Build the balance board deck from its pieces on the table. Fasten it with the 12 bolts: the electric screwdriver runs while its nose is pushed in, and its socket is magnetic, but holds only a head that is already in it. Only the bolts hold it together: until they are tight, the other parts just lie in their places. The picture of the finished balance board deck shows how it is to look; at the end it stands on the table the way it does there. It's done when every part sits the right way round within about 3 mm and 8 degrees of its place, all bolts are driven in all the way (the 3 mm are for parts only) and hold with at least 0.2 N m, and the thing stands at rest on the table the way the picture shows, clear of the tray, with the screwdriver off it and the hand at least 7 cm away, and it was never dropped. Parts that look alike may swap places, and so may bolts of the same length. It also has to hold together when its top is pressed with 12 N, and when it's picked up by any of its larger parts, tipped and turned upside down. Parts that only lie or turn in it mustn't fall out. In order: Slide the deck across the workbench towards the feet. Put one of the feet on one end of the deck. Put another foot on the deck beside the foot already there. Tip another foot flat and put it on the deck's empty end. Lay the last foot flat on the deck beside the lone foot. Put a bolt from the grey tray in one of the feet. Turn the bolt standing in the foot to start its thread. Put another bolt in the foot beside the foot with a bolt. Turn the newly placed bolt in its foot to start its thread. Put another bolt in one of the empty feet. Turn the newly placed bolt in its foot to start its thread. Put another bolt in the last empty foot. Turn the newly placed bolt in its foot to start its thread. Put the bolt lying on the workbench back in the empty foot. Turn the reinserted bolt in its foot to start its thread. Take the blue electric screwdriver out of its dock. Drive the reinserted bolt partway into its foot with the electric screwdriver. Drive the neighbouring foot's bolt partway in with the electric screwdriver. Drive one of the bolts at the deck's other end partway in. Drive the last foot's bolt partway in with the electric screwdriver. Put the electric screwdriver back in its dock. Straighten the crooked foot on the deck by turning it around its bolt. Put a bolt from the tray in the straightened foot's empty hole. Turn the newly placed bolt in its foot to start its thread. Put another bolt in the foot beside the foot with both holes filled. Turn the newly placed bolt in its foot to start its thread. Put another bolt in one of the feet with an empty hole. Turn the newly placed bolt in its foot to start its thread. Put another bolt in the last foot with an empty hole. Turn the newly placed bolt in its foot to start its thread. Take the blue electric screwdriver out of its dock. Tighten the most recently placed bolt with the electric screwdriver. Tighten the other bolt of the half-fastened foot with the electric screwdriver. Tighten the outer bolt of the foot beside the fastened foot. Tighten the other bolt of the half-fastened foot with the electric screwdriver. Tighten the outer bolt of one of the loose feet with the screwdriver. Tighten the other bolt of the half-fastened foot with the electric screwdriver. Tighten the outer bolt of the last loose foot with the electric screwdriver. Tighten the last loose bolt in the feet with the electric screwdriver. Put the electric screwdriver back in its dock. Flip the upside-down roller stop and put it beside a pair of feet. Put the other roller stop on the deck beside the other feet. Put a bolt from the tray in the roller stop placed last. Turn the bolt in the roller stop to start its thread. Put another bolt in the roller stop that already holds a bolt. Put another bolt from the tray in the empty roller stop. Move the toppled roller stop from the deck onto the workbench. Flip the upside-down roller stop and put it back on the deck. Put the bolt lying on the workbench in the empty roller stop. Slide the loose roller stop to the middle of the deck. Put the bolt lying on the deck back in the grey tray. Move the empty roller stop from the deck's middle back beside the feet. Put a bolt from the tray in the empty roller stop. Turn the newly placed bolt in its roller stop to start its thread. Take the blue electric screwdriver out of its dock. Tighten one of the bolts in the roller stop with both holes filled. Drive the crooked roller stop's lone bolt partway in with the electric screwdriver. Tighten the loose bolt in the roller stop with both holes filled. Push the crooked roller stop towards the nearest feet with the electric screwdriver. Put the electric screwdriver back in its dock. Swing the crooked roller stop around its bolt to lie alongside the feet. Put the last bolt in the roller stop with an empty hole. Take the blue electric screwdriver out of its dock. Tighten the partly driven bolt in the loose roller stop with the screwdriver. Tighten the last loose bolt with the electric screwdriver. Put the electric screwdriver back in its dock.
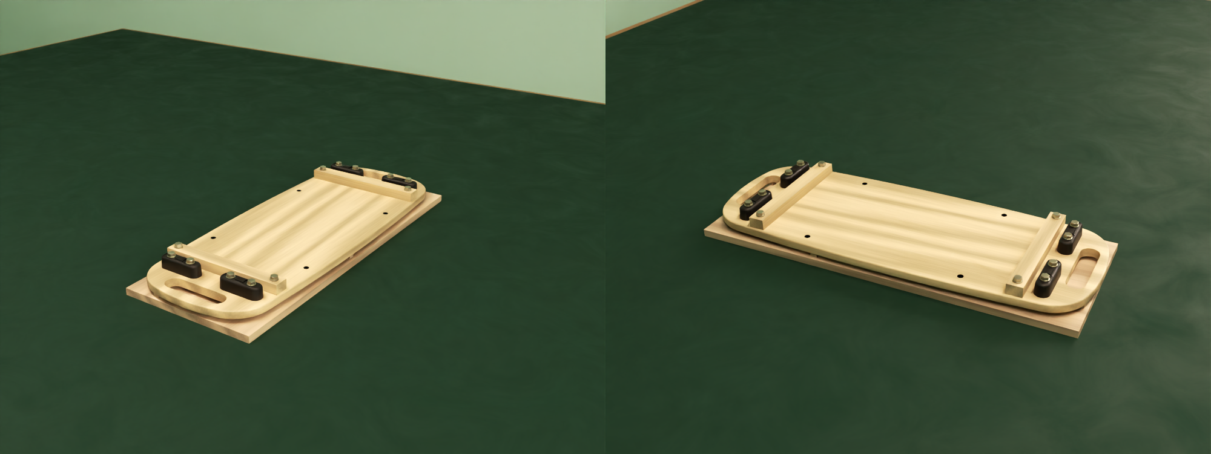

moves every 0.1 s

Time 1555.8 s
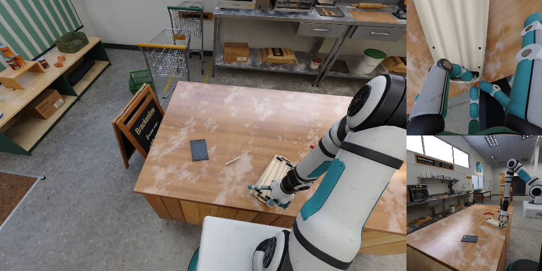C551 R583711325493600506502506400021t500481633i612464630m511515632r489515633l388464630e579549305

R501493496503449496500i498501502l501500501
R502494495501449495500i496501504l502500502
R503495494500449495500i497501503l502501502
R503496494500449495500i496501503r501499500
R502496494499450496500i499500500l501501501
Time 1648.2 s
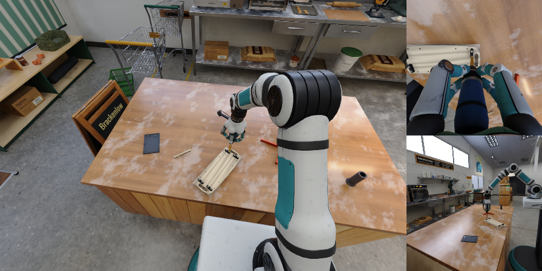C551 R539682394502600504600499493026t500473646i520493646m510514645r487515646l476491646e545552315

R501502499500500501500t501531480
R500503499t501531480
R501502499t501531480
R501500499500500500500t501531480l542511466
R501501499t501531480
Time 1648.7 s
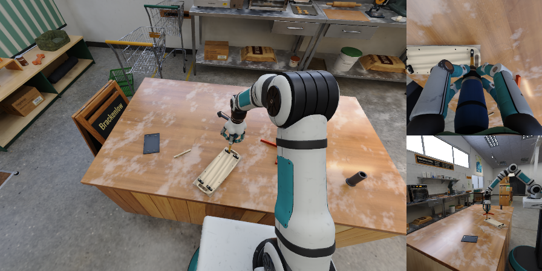C551 R539684394501600503600499493026t500473646i520493646m510514645r487515646l476491646e545553316

R500501499t501531480
R500502499t501531480
R501503499t501531480
R501503499t501531480
R501504498t501531480
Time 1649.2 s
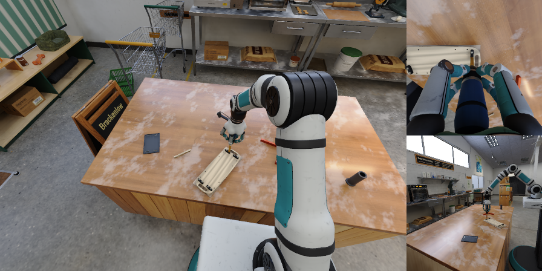C551 R539685394501600503600499493026t500473646i520493646m510514645r487515646l476492646e545553317

R501504498t501531480
Rt501531480
Rt501531480
Rt501531480
R500502498t501531480
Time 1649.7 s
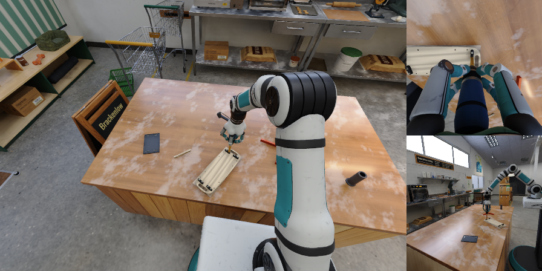C551 R539685394501600504600499493026t500473646i520492646m510514645r487515646l476492646e545554317

R501502498t501531480
Rt501531480i460514466m476472471r520465468l543507467
R502502498t501531480m475473471r519465468l543505467
R502502498t501531480i460513465l543508467
R502502499t501531480m478471471l543510466
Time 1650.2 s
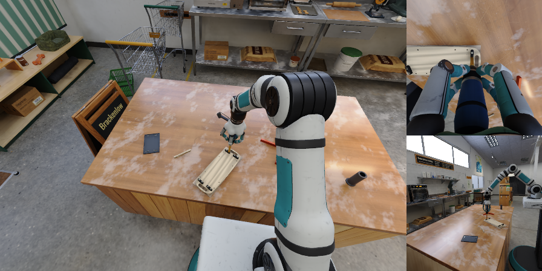C551 R539685394501600504600499494026t500473646i520493646m509514645r487514646l476491646e545554317

R501502500t501531480
Rt501531480
R500503499t501531481m479471472
Rt501531481
R500502498t501531481
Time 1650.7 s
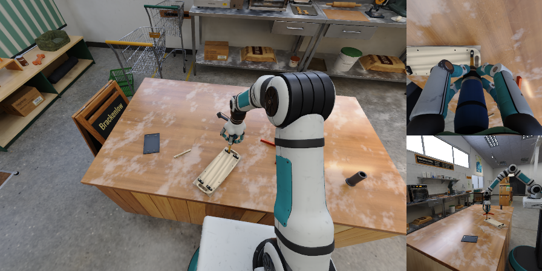C551 R539686394501600503600499493026t500473646i520493646m509514645r487514646l476491646e545554318

Rt501531480
Rt501531480
R501502498t501531480i460512466
Rt501531480r523467468
Rt501531480
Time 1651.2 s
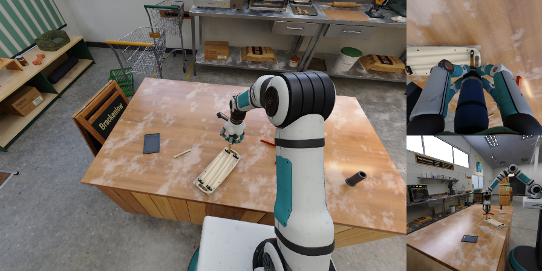C551 R539686394501600503600499493026t500473646i520493646m509514645r487514646l476491646e545554317

Rt501531480
Rt501531480
R501503498t501531480
Rt501531480
Rt501531480
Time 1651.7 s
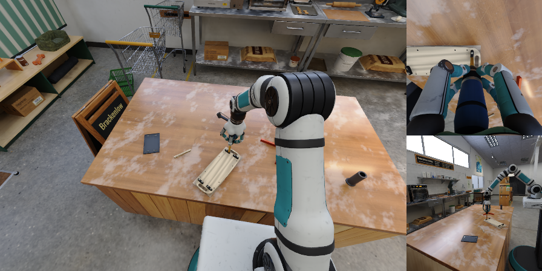C551 R539686394501600504600499493026t500473646i520493646m509514645r487514646l476491646e545554317

Rt501531480
Rt501531480l542511466
Rt501531480i460511466
Rt501531480
Rt501531480
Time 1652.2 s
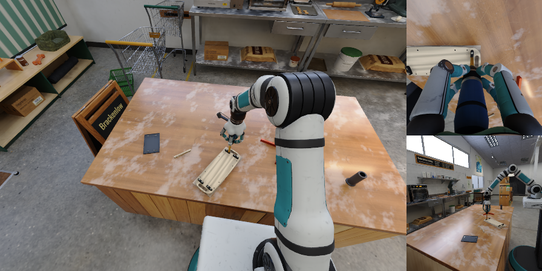C551 R539686394501600504600499493026t500473646i520492646m510514645r487515646l476492646e545554317

Rt501531480m479471472
Rt501531480
Rt501531480
Rt501531480
Rt501531480
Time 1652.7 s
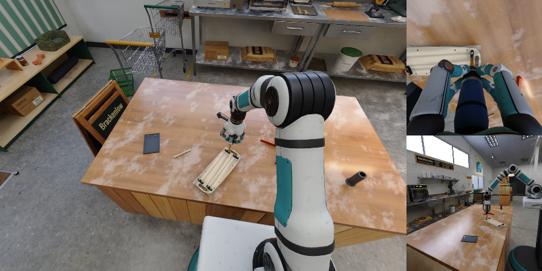C551 R539686394501600503600499493026t500473646i520492646m510514645r487515646l476492646e545554317

Rt501531480
R501502498t501531480
R501500498t501531480
R501497498t501531480
R496497494504500495500t501531480
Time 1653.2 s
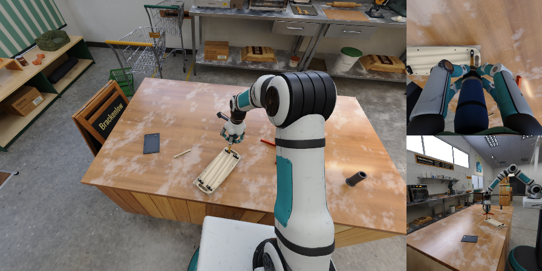C551 R539685394501600503600499493026t500473646i520492646m510514645r487515646l476492646e545553317

R489499488508500490500t501531480i460512466
R483500484511500486500t501531480
R483502484512500485500t501531480l543510466
R483503484512500486500t501531480
R484504484511500486500t501531480
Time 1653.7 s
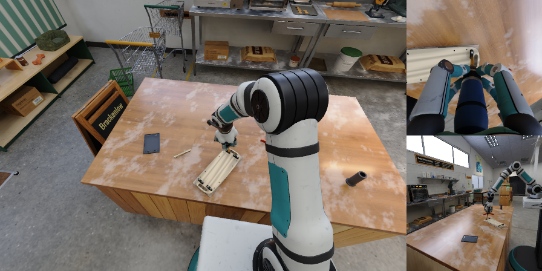C551 R532686388524595522597478491026t500473646i520492646m510514645r487515646l476492646e535549310

R487502487509500488500t501531480
R491498491507500492500t501531480
R496491495504500496500t501531480
R501485498t501531480
R511485499496500504500t501531480
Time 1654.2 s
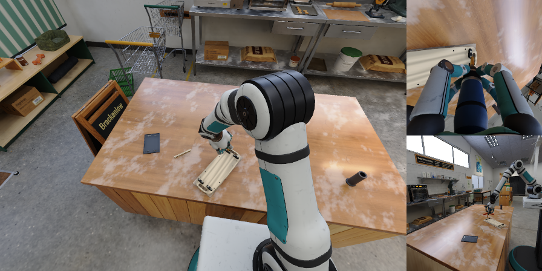C551 R528683384536588532593466488026t500473646i520492646m510514645r487514646l476491646e530548306

R523489499492501509500t501531480
R532491499489501513500t501531480
R536492499488500514500t501531480
R536493499489500515500t501531480
R535494498489500515500t501531480
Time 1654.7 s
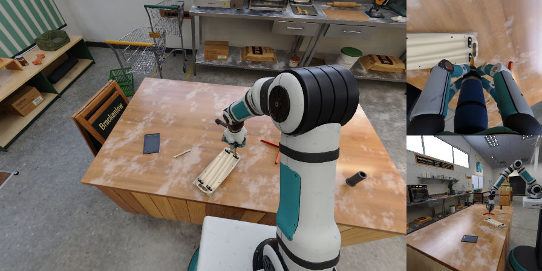C551 R543680384515598514599486492026t500473646i520492646m510514645r487514646l476491646e543544306

R529496498490500512500t501531480
R521499498493500509500t501531480
R512500499496500506500t501531480
R505499499t501531480
Rt501531480
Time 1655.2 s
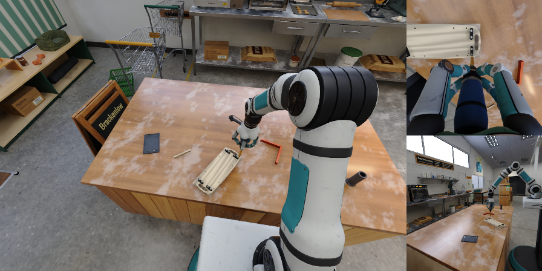C551 R552680383500600503600500493026t500473646i520492646m510514645r487514646l476491646e551546308

Rt501531480
Rt501531480
Rt501531480
Rt501531480
Rt501531480
Rt501531480
Rt501531480
Rt501531480
Rt501531480
Rt501531480
Rt501531480
Rt501531480
Rt501531480l543511466
Rt501531480
Rt501531480
Rt501531480
Rt501531480
R499499500t501531480
R497500501t501531480
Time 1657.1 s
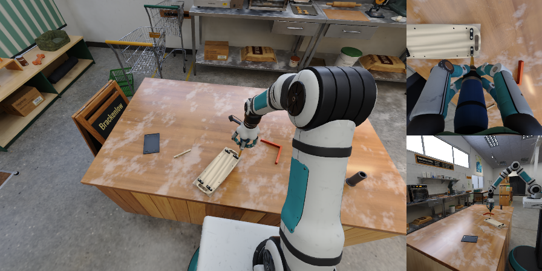C551 R551680383501600503600500493026t500473646i520492646m510514645r487514646l476491646e551546308

R497501501t501531480
R497501501t501531480
R498501500t501531480
R499502500t501531480
R500502499t501531480
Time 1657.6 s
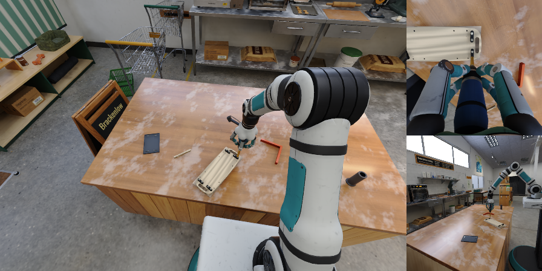C551 R550682384501600503600500493026t500473646i520492646m510514645r487514646l476491646e550547310

R500501499t501531480
R500501499t501531480r523467467
R500502499t501531480i460511467
R501503499t501531480
R501504499t501531480
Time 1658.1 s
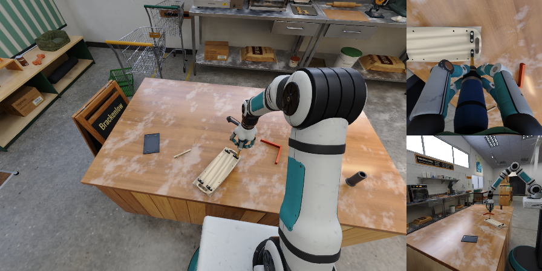C551 R550683385501600503600499493026t500473646i520492646m510514645r487515646l476492646e550548311

R501504499t501531480
R501504499t501531480i460512467
R501503499t501531480
Rt501531480
Rt501531480
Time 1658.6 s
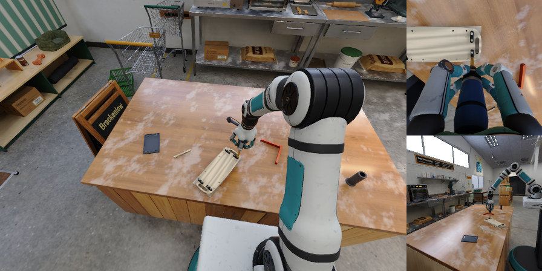C551 R550684385501600503600499493026t500473646i520492646m510514645r487515646l476492646e550548312

Rt501531480
R501503498t501531480
R501503497t501531480
Rt501531480
R501502499t501531480
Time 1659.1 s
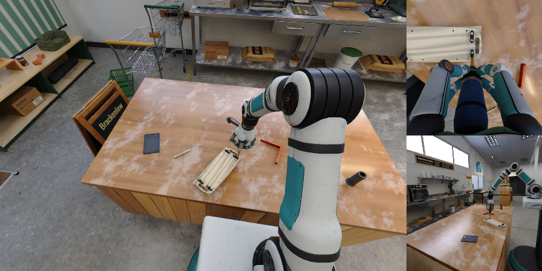C551 R550684384501600503600500493026t500473646i520492646m510514645r487515646l476492646e550548312

Rt501531480
R501503500t501531480
Rt501531480
Rt501531480
R500502499t501531480
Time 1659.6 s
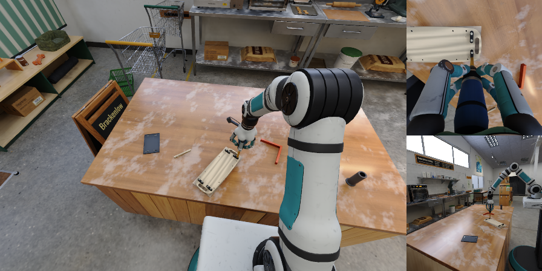C551 R550685385501600503600500493026t500473646i520492646m510514645r487515646l476492646e550549312

R499503498t501531480
Rt501531480
R500502497t501531480
R501503498t501531480r522466467
Rt501531480
